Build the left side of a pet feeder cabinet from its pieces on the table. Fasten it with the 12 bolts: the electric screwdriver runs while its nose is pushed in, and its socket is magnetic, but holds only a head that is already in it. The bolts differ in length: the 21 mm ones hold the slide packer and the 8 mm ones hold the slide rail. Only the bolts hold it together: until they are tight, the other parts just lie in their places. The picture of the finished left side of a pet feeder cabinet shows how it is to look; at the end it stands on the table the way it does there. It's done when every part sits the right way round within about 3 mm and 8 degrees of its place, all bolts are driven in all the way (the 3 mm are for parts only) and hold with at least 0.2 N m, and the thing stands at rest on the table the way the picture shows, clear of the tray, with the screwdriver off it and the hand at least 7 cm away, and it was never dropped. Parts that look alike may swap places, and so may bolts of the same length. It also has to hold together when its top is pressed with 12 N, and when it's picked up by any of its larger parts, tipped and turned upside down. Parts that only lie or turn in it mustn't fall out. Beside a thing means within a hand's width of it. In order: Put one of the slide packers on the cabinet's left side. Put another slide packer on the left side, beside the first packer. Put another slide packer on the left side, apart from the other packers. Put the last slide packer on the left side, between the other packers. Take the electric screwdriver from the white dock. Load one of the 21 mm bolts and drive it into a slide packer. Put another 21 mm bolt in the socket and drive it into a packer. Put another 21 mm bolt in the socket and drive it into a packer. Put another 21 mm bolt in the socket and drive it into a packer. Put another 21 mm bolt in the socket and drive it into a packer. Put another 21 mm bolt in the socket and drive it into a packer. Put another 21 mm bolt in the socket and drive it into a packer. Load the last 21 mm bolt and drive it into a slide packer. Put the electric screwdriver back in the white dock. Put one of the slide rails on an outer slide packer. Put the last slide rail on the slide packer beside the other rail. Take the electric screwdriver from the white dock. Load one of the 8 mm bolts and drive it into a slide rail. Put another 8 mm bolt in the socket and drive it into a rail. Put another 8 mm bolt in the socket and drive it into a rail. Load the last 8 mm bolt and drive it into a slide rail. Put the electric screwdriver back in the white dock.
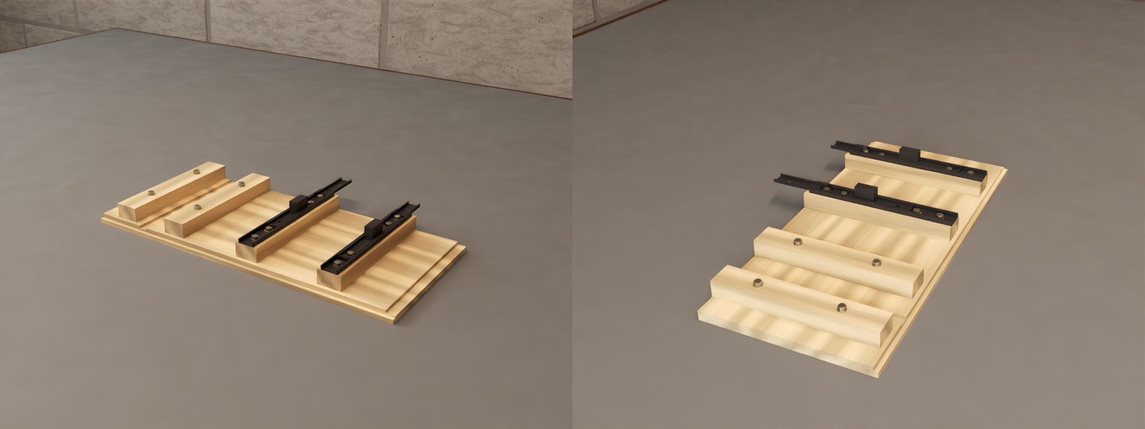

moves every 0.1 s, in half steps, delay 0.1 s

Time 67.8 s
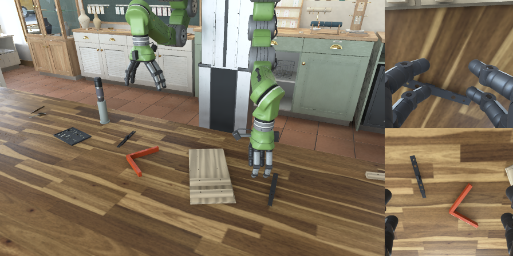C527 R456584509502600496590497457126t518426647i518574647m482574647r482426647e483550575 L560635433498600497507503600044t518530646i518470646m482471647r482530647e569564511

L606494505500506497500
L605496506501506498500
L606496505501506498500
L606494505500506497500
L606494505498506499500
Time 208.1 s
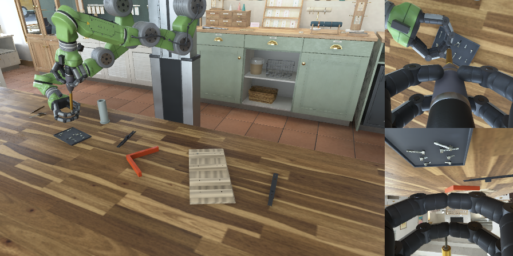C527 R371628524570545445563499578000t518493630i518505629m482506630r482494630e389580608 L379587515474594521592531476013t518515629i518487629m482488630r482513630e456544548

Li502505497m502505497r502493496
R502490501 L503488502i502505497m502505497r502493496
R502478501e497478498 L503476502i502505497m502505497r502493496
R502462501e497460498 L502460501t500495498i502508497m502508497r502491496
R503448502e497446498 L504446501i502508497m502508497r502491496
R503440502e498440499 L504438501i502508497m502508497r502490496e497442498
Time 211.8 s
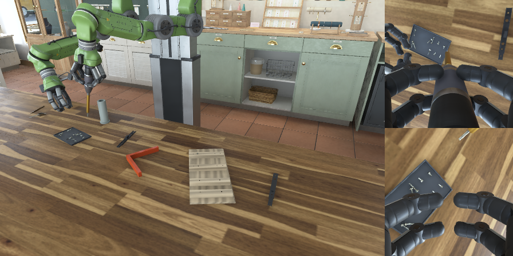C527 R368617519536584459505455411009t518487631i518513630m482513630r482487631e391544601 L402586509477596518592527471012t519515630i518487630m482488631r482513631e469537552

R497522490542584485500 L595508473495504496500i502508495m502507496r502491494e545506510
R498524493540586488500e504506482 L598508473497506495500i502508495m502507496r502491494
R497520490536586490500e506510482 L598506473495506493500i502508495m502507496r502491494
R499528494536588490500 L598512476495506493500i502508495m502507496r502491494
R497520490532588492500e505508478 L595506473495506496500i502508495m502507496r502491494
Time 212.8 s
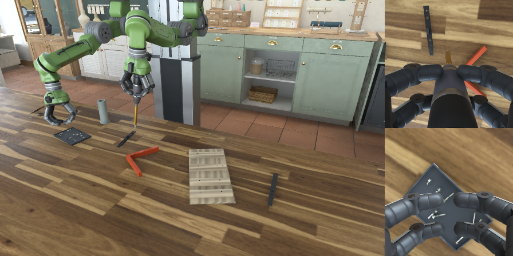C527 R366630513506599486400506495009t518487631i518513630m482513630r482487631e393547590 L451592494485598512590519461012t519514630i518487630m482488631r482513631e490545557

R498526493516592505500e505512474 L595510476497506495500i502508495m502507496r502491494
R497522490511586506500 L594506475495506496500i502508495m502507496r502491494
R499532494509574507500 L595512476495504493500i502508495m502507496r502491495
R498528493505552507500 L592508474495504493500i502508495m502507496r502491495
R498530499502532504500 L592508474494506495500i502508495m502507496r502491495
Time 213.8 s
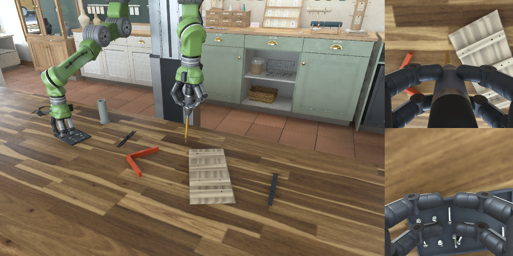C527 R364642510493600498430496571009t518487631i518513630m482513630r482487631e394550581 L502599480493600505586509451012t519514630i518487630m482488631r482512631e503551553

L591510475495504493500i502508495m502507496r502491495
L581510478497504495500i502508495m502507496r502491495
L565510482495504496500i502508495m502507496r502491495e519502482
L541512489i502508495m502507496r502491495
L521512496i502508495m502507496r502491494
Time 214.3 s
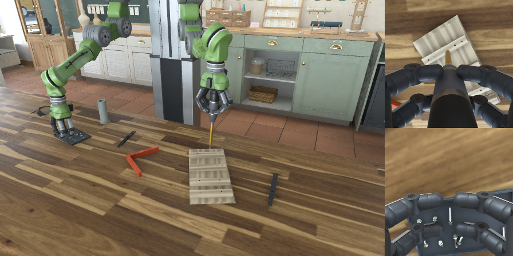C527 R364642510493600498430496571009t518487631i518513630m482513630r482487631e394549581 L520603474496600503585505447012t519514630i518487630m482488631r482512631e508553548

L507508501i502508495m502507496r502491494
L499504502i502508495m502507496r502491495
Li502508495m502507496r502491495
L499498502498500499500i502508495m502507496r502491495
Li502508495m502507496r502491495
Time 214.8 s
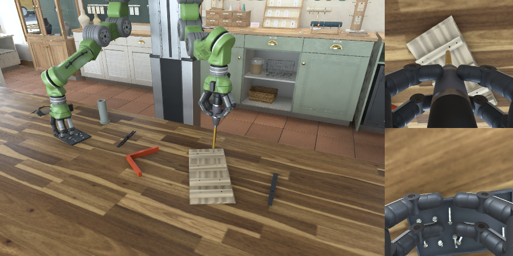C527 R364642510493600498430496571009t518487631i518513630m482513630r482487631e394549581 L522605473496600502585504447012t519514630i518487630m482488631r482512631e509554548

Li502508495m502507496r502491495
Li502508495m502507496r502491495
Li502508496m502507496r502491495
Li502508496m502507496r502491495
Li502508495m502507496r502491495
Li502508495m502507496r502491495
Li502508495m502507496r502491495
Li502508496m502507496r502491495
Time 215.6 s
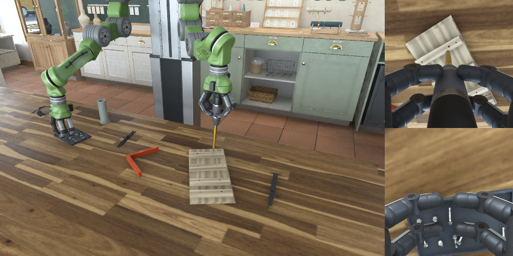C527 R364642510493600498430496571009t518487631i518513630m482513630r482487631e394549581 L522605473496600501585504447012t519514630i518487630m482488631r482512631e509554548

Li502508496m502507496r502491495
Li502508495m502507496r502491495
Li502508495m502507496r502491495
Li502508495m502507496r502491495
Li502508496m502507496r502491495
Li502508496m502507496r502491495
L498494503501500498500i502508496m502507496r502491495
L496492502502500494500i502508495m502507496r502491495
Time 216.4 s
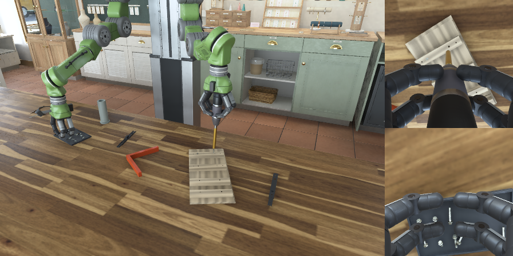C527 R364642510493600498430496571009t518487631i518513630m482513630r482487631e394549581 L522605473496600502585504447012t519514630i518487630m482488631r482512631e509554548

L496492502503500492500i502508495m502507496r502491495
L496492502503500492500i502508495m502507496r502491495
Li502508496m502507496r502491495
Li502508496m502507496r502491495
Li502508496m502507496r502491495
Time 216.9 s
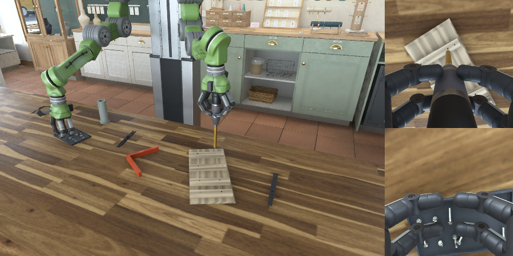C527 R364642510493600498430496571009t518487631i518513630m482513630r482487631e394549581 L522605473501600504585501447012t519514630i518487630m482488631r482512631e508553547

Li502508495m502507496r502491495
Li502508495m502507496r502491495
Li502508495m502507496r502491495
Li502508496m502507496r502491495
Li502508496m502507496r502491495
Li502508495m502507496r502491495
Li502508495m502507496r502491495
Li502508495m502507496r502491495
Li502508495m502507496r502491495
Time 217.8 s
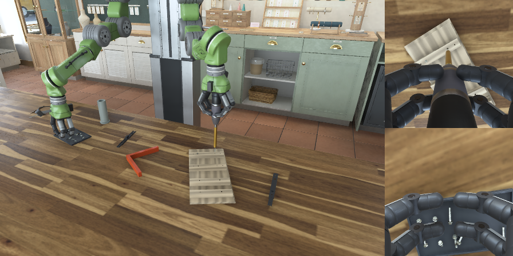C527 R364642510493600498430496571009t518487631i518513630m482513630r482487631e394549581 L522605473501600504585501447012t519514630i518487630m482488631r482512631e508553547

Li502508496m502507496r502491495
Li502508496m502507496r502491495
Li502508495m502507496r502491495
Li502508495m502507496r502491495
Li502508495m502507496r502491495
Li502508496m502507496r502491495
Li502508496m502507496r502491495
Li502508496m502507496r502491495
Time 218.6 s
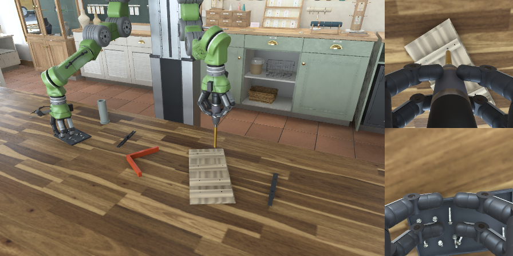C527 R364642510493600498430496571009t518487631i518513630m482513630r482487631e394549581 L522605473501600504585501447012t519514630i518487630m482488631r482512631e508553547

Li502508495m502507496r502491495
Li502508495m502507496r502491495
Li502508495m502507496r502491495
Li502508496m502507496r502491495
Li502508496m502507496r502491495
Li502508496m502507496r502491495
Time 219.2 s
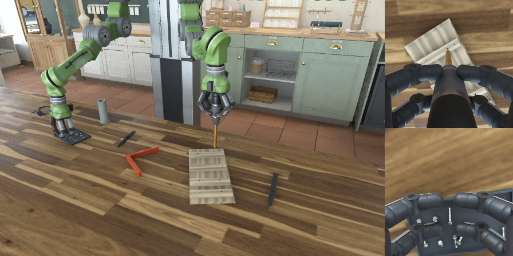C527 R364642510493600498430496571009t518487631i518513630m482513630r482487631e394549581 L522605473501600504585501447012t519514630i518487630m482488631r482512631e508554547

Li502508495m502507496r502491495
Li502508495m502507496r502491495
Li502508496m502507496r502491495
Li502508496m502507496r502491495
Li502508496m502507496r502491495
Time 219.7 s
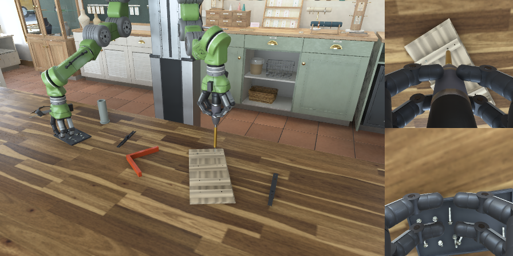C527 R364642510493600498430496571009t518487631i518513630m482513630r482487631e394549581 L522605473501600504585501447012t519514630i518487630m482488631r482512631e508553547

Li502508495m502507495r502491495
Li502508495m502507495r502491495
Li502508496m502507496r502491495
Li502508496m502507496r502491495
L499496504i502508496m503507496r502491495
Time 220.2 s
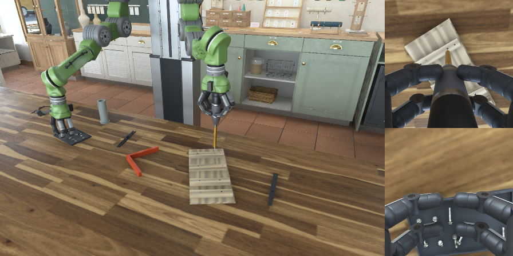C527 R364642510493600498430496571009t518487631i518513630m482513630r482487631e394549581 L522605473501600504585501447012t519514630i518487630m482488631r482512631e508554547

L498498506i502508495m503508496r502491495
L499500507i502508495m503508496r502491495
L501502506i502508496m503508496r502491495
L501504506i502508496m503508496r503491495
L499504504i503508495m503508495r503491495
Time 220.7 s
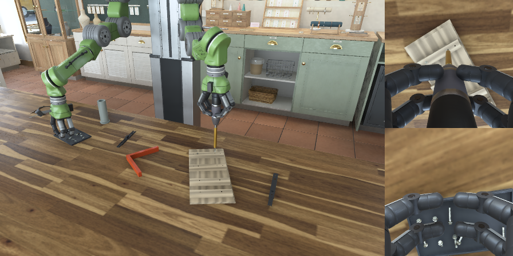C527 R364642510493600498430496571009t518487631i518513630m482513630r482487631e394549581 L522605474501600504585501447012t519514630i518487630m482488631r482512631e508554547

L500504503i503508495m503508495r503491495
L499504502i503508495m503508495r503491495
L499502502i503508496m503508496r503491495
L498502503i503508496m503508496r503491495
L499504504i503508495m503508495r503491495
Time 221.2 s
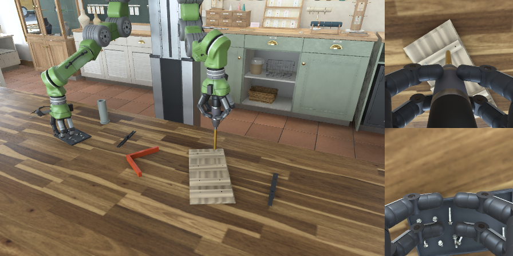C527 R364642510493600498430496571009t518487631i518513630m482513630r482487631e394549581 L522607474501600504585501447012t519514630i518487630m482488631r482512631e508555547

L499508504i503508495m503508495r503491495
L500508503i503508495m503508495r503491495
L500506503i503508495m503508495r503491495
L499504502i503508495m503508495r503491495
L499502502i503508495m503508495r503491495
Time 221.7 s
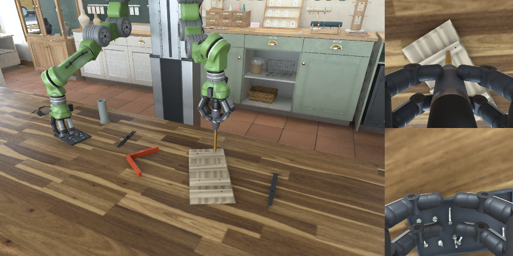C527 R364642510493600498430496571009t518487631i518513630m482513630r482487631e394549581 L522610474501600504585501447012t519514630i518487630m482488631r482512631e508556548

L498502503i503508496m503508496r503491495
L499504504i503508496m503508496r503491495
L500496503i503508496m503508496r503491495
L500496503i503508496m503508496r503491495
Li503508495m503508495r503491495
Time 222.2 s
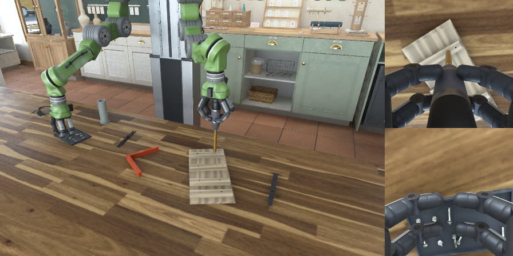C527 R364642510493600498430497571009t518487631i518513630m482513630r482487631e394549581 L522610474501600504585501447012t519514630i518487630m482488631r482512631e508556548

Li503508495m503508495r503491495
Li503508495m503508495r503491495
Li503508495m503508495r503491495
Li503508495m503508495r503491495
L500500503t500494496i503511494m503510494r503489493
L500504503499500502500i503511494m503511494r503488493
L499510504i503511494m503511493r503488493
L499512504499500502500i503511494m503511493r503488493
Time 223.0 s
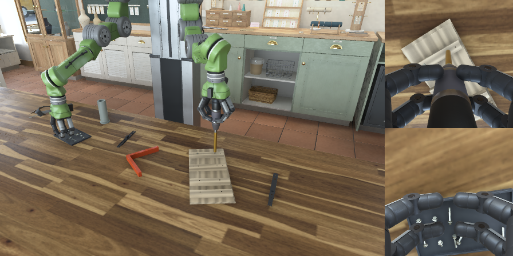C527 R364642510493600498430497571009t518487631i518513630m482513630r482487631e394549581 L522611474501600503585501447012t519514630i518487630m482488631r482512630e508557548

L499510504i503511494m503511493r503488493
L499510504499500502500i503511494m503511493r503488493
L499512504i503511494m503511493r503488493
L499512504500500503500i503511494m503511493r503488493
L499512504500500503500i503511495m503511494r503488493
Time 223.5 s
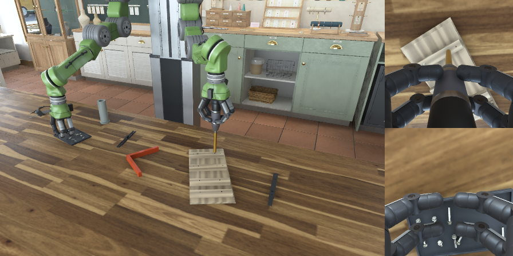C527 R364642510493600498430497571009t518487631i518513630m482513630r482487631e394549581 L522612474500600502585501448012t519514629i518487629m482488630r482512630e508557549

L499512504i503511495m503511494r503488493
L501514506i503511494m503511493r503488493
L499514504500500503500i503511495m503511493r503488493
L499514504i503511495m503511493r503488493
Li503511495m503511493r503488493
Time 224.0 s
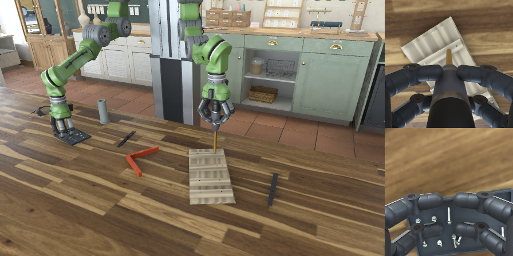C527 R364642510493600498430497571009t518487631i518513630m482513630r482487631e394549581 L522612474498600501585502448012t519514629i518487629m482488630r482512630e508558549

Li503511495m503511493r503488493
L499514504i503511495m503511493r503488493
Li503511495m503511493r503488493
Li503511495m503511493r503488493
Lt499494498i503511495m503511493r503488493
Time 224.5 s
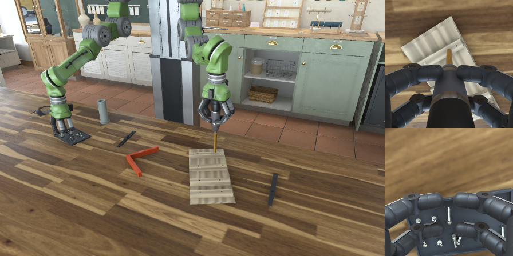C527 R364642510493600498430497571009t518487631i518513630m482513630r482487631e394549581 L522612474498600501585502448012t519514629i518487629m482488630r482512630e508558549

Li503511495m503511493r503488493
Li503511495m503511493r503488493
R502500501 Li503511495m503511493r503488493e499488504
R500506503498500493500e494506501 Li503511495m503512493r503488493
R500512503496500489500 Li503511496m503512493r503488493e499496504
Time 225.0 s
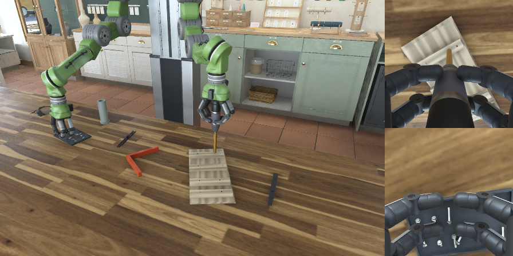C527 R364642510494600498430497571009t518487631i518513630m482513630r482487631e394549580 L522612474498600502585502448012t518515629i518487629m482488630r482512630e508557549

R501524506494500485500e486524504 L499514504i503511496m503512493r503488493
R498520499494500485500 L499514504i503511496m503512493r503488493
R502522501e490522500 Li503511496m503512493r503488493
R501512498 L499512504i503510496m503512493r503488493e499498502
R503512502e500518503 Li503510496m503512493r503488493
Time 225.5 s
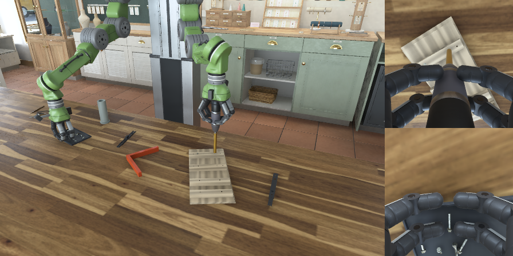C527 R364648511504600495430507571009t518487631i518513630m482513630r482487631e391554581 L522612474499600501585502448012t518515629i518487629m482488630r482512630e508557549

R500506500 Li503510496m503512493r503488493e499498502
L499514504i503510496m503512493r503488493
Re499506502 L499514504i503510496m503512493r503488493
Rm500501502 Li503510495m503512492r503488493
Rt500502500i500498501m500499502r500503500 Li503510496m503512492r503488493
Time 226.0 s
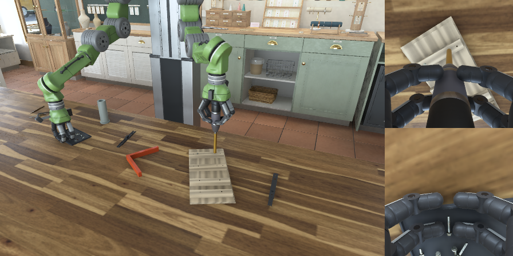C527 R364648510504600495430507571009t518487631i518513630m482512629r482487631e391555581 L522613474498600501585502448012t518515629i518487629m482488630r482512630e508556549

Rt500502499i500498499m500499500r500503498 Li503510496m503512492r503488493
Rt500504498i500494497m500495498r500507497 L499514504i503510496m503512492r503488493
Rt500504498i500494497m500495498r500506497 Lt500494498i503510496m503512492r503488493
R502502501498500499500r500505498 Li503510496m503512492r503488493
R502500501t500498501i500503502m500503502r500497502 Li503510496m503512492r503488493
